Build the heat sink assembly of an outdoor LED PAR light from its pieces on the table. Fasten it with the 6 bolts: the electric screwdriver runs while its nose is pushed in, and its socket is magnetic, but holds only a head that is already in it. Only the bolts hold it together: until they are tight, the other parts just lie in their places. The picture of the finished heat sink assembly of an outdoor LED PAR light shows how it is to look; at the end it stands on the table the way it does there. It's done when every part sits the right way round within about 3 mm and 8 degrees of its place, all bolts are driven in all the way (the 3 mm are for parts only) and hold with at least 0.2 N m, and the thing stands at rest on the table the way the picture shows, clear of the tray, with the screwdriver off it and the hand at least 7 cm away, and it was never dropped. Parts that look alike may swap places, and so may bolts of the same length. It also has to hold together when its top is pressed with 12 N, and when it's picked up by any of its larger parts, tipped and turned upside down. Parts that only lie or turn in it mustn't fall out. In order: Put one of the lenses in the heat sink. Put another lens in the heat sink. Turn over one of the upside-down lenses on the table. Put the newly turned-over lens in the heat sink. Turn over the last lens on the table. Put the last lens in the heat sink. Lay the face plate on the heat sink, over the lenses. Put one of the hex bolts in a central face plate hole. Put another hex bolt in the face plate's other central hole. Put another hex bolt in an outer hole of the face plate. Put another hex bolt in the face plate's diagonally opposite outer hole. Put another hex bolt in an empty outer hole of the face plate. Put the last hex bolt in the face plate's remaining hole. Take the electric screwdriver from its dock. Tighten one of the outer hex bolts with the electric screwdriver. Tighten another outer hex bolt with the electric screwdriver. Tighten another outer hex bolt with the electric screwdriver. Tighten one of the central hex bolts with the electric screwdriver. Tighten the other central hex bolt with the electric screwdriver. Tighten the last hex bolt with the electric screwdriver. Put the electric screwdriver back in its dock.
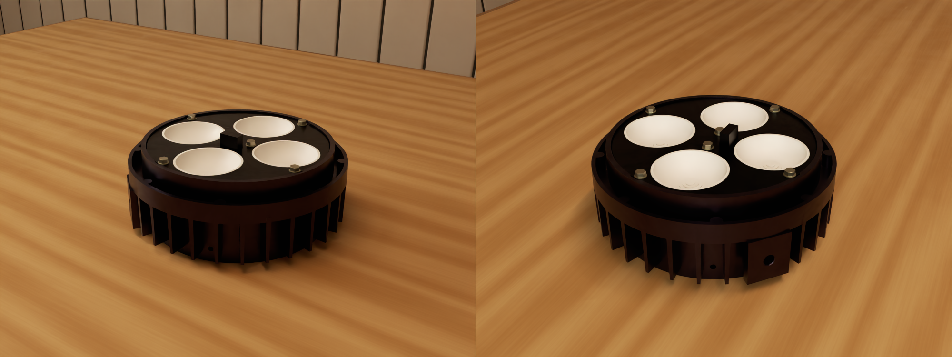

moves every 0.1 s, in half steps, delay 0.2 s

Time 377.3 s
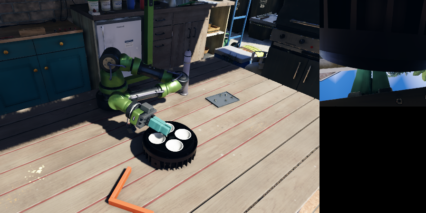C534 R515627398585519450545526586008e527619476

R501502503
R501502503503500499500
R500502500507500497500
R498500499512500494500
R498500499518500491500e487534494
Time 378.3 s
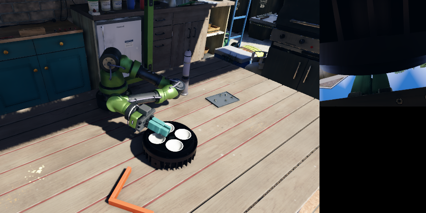C534 R514628398587520455546500589008e523628474

R498502499508500496500
R500502500504500498500
hold
R500500500
hold
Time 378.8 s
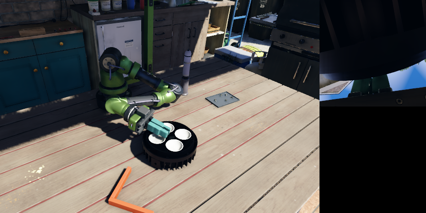C534 R514628397587520456546494588008e522631473

R500500500500500500515
R500500500500500500504
hold
hold
hold
hold
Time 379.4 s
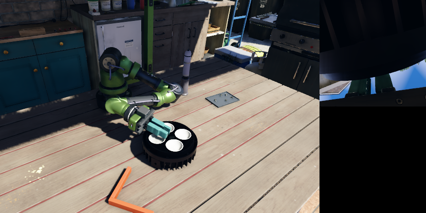C534 R514628397587520456546494588013e522632473

hold
hold
hold
hold
hold
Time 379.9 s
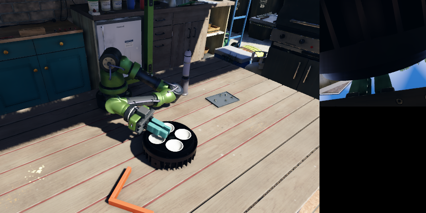C534 R514628397587520456546494588012e522632473

hold
hold
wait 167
R501496498504506505500
R501492498506512512500
R503486499511512520500e524444511
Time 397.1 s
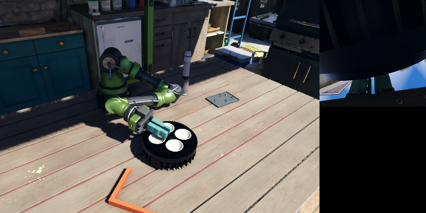C534 R514628397586522454548493588012e523629474

R504482498516508526500e518450505
R501480496518504530500e519438494
R498478496517502531500e520414489
R499476494519500532500e516398494
R498476492520500531500e509398497
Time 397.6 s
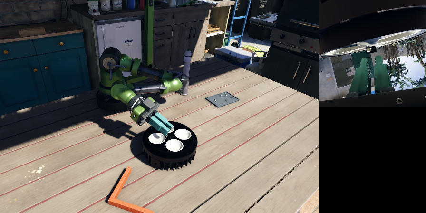C534 R515623396575548454555494583012e529611474

R496474488520500531500e503408499
R496472485520500531500
R495470482519500532500
R495470482518500530500
R494474481516500526500
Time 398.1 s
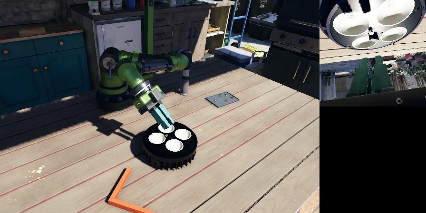C534 R514615393556576466556495582012e529589472

R495478479513500523500
R495482482509500518500
R495486487508502513500
R497492493
R499498497502500501500
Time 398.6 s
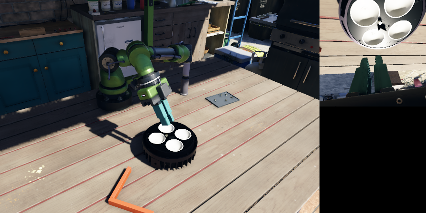C534 R513610388540588476557497582012e527581466

hold
hold
hold
hold
Re497474512
Re490444525
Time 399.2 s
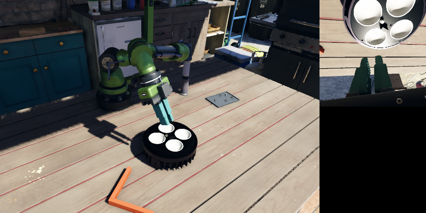C534 R512609388538589477558496582012e527581466

Re484430528
Re476426527
Re470426526
Re465426522
Re458426519
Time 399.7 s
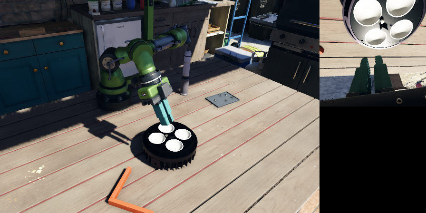C534 R512609388539589477558496582012e522562472

Re453428516
Re448430513
Re441432508
Re437436503
R499500502e435442499
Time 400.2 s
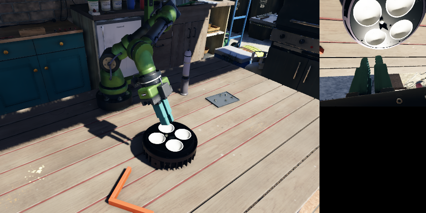C534 R512609388539589477558496582012e508542475

Re433448495
Re431454491
Re431460487
Re435466485
Re438474484
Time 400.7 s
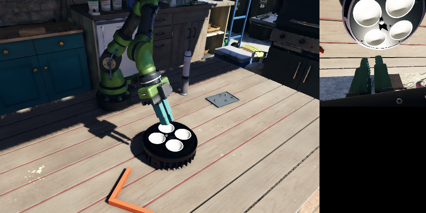C534 R512610388538589477558496582012e489528473

Re444478483
Re450484485
Re463490487
hold
hold
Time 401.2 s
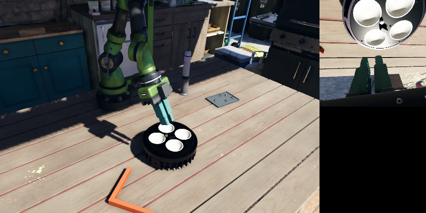C534 R512609388538590477558496582012e475523469

hold
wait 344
R503496499
R508486503501502503500
R515480510504504508500
R526488523508508513500
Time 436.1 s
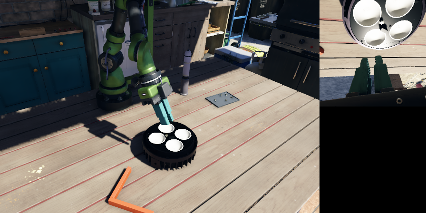C534 R513609388538590477558496581012e474523470

R539502534512512518500
R553514546515516520500
R564522559517518521500e554520517
R570528568516520519500e543518512
R569530572514520515500e532514507
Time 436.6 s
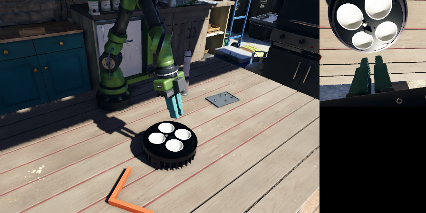C534 R523609398521596484567498574012e484526474

R566532577511520512500e521510505
R564530580510522510500e517508504
R560528582508522506500e512506503
R556530585507520505500e511506502
R556530585505520503500e512506503
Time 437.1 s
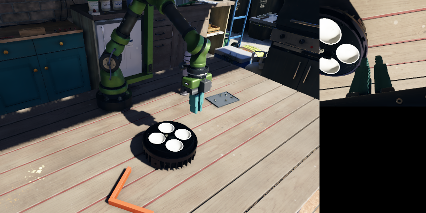C534 R542617419506600493580499559012e490529476

R554528583504520501500e514508505
R550530586503520499500e516510509
R548532589500520500500e518512510
R547532591500520500500e522514508
R547532591503520499500e525518505
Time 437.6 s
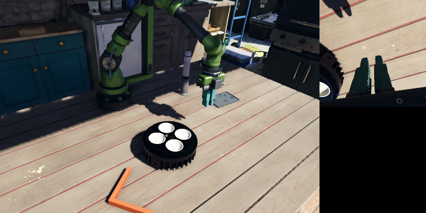C534 R558626445502600495591500542012e495532478

R547532591503518499500e529520508
R544530591503518499500e530524509
R541530589503518499500e531526504
R537530581504516501500
R529528571504514501500e529528503
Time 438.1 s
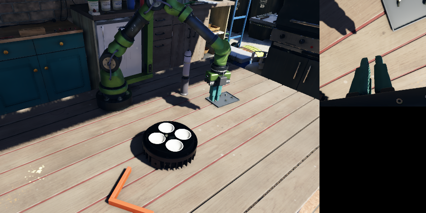C534 R570635470501600496597500525012e503538480

R524528560504510501500
R521528544504508501500e523524499
R515526535503506499500
R510524517
R504520508503502499500
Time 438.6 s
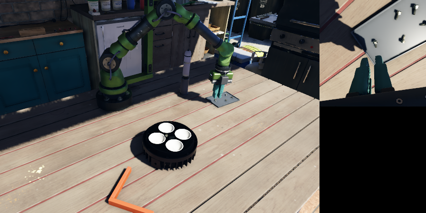C534 R576642485499600500599501516012e510545481

R500512500
hold
hold
hold
hold
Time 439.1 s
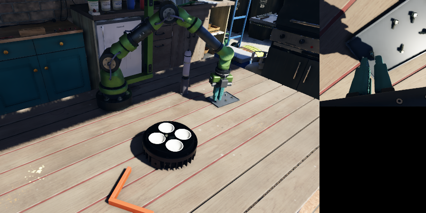C534 R577645486500600501599500514012e512546481

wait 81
R499500504
R498500513
R498502520500498500500e499500502
R499504523
R498508520e503504499
R498512518
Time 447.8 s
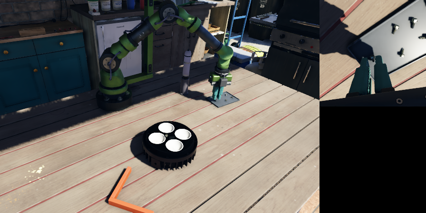C534 R577646489500600501599500515012e512546482

R497516508e506506495
R498516506
R500512500
hold
hold
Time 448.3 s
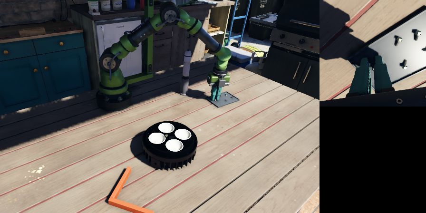C534 R576650493500600501599500515012e513548482

hold
hold
R500500500500498500488
hold
hold
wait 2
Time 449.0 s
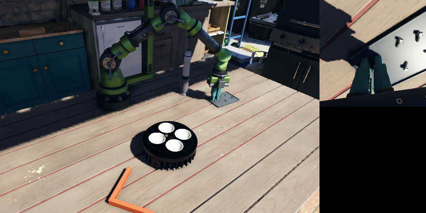C534 R576650493500600501599500516008e513548481

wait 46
R500496500
R500480500
R500462500
R498444496501498503500
R490434486503492507500
R483440469505484513500
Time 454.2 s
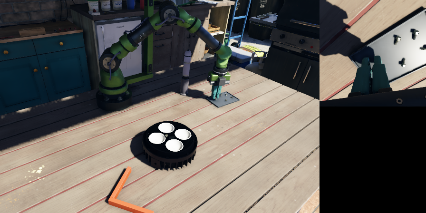C534 R576642492499600501599501517008e510545481

R478452454508476520500
R479466449510472521500
R478478451510472521500
R477484453509472523500
R475488451510472524500
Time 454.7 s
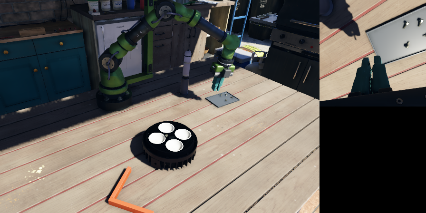C534 R570629481482598506591514538008e509544474

R475488451510470524500
R475488451509470523500
R475492451509472523500
R474494453510472521500
R476494454510472521500
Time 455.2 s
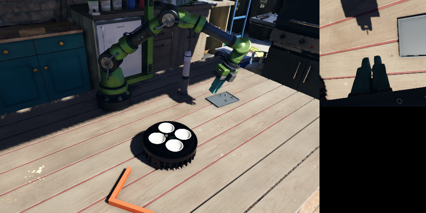C534 R564626467459591507572528563008e513550468

R477492453509470523500
R474494453510470524500
R473494455511472522500
R475494456510472521500
R476492454509470523500
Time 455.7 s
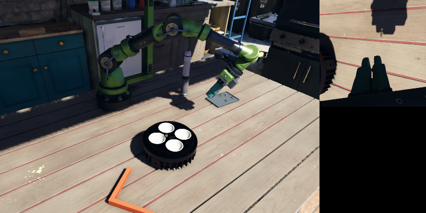C534 R557624454440580502546533583008e517557464

R474494453510470524500
R474494453510470521500
R473496455510470521500
R475494456510472524500
R475494456510472524500
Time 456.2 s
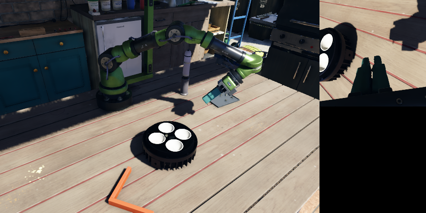C534 R550623442427568491517532593008e520562464

R475496456510470521500
R475496456510470521500
R475496456509472523500
R473498457509472523500
R473498457510470521500
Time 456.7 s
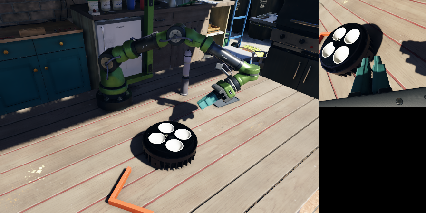C534 R542621429418551473482522596008e521563465

R473496457510470521500
R474496460510472521500
R474496460510472521500
R474498460509472523500e486484488
R473498462509472523500
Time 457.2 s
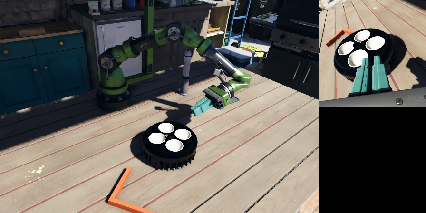C534 R536620418419538456456508589008e518559464

R472500464511472522500
R471500465511472522500
R472500466510472521500
R472500466508472520500
R473502469508474520500
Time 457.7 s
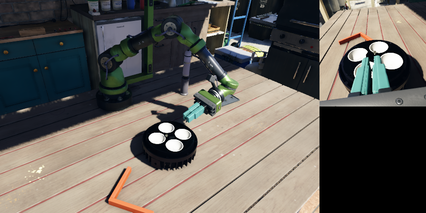C534 R527620407428525436432486572008e514553462

R477504474508478517500
R479504478507482515500
R482506483506484512500
R486510485503488509500
R491516492503492507500
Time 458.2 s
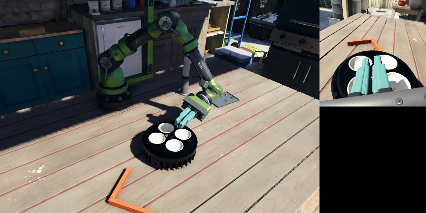C534 R521621400438520424423471556008e511549460

R495518497
R498512499
R498504499500500500500
R500500500
hold
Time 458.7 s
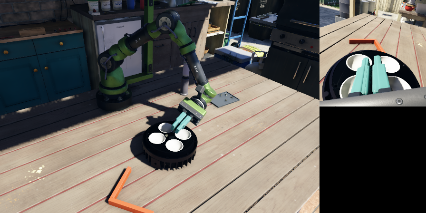C534 R519625398441519422421467551008e511550459

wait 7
R501504498
R501508498
R501508498
R500506500
R498506499
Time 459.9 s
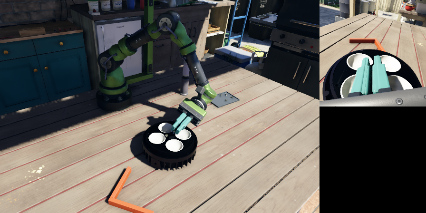C534 R519625398441519422421467552008e512551459

R500506500
R500504500
R500504500
hold
R501504498
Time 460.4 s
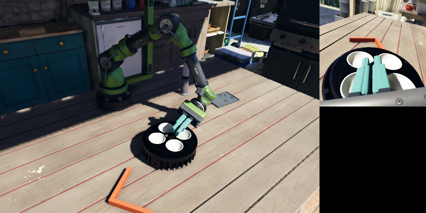C534 R519627398441519422421467552008e512552459

R501504498499500497500
R501504498497498493500
R501504498494498488500
R499502502490500483500
R497500501488500479500e491492492
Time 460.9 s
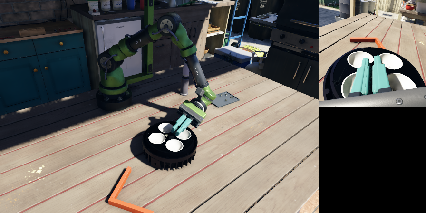C534 R520627398442519421419472552008e512552458

R496500502486500478500
R496502502486500478500
R496502502488500482500
R496502502492500487500
R497504501494500491500
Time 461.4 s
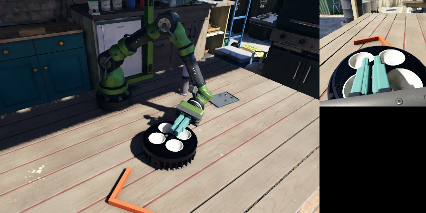C534 R519628398446520418416495554008e511550457

hold
hold
R500500500
hold
R500500500500500500514
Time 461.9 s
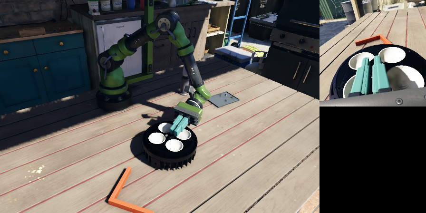C534 R518628398447520418416499554008e510550457

R500500500500500500504
hold
hold
hold
hold
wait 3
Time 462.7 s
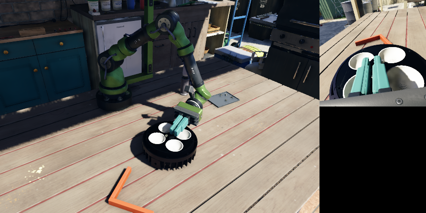C534 R518628398447520418416499554012e510550457

hold
hold
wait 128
R500496500
R500482500
R505470503501502498500
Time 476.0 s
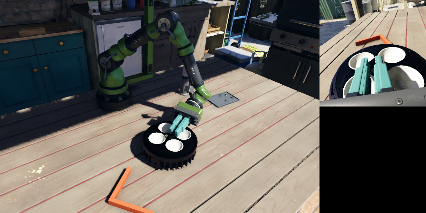C534 R518628398447520418416499554012e510550457

R522470510504504491500
R541478518507504483500
R555488530510508475500
R564498541512510472500
R566502548513510470500
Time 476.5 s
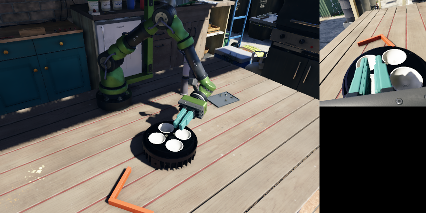C534 R526621403447531421419507558012e507546460

R565502550514508469500e499500497
R563504550513508467500
R559506552514510469500
R558508557514510469500
R557506558514510469500
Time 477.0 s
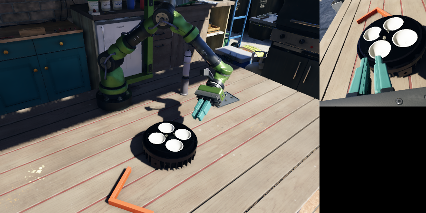C534 R544622417453556432429521567012e508546461

R555506562517510468500
R552506565517510468500
R553506563516510470500
R556506563518510471500
R557506566518512471500e506508495
